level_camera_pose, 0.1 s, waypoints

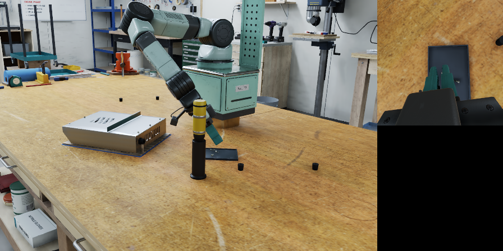R 101 405 1189, 56 83 4, 7 0 -100, 10. Camera 1217, 0 29 96, 100 -1 0
R525601547556583504507500400010

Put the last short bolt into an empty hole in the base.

R525603547573568505507500400010
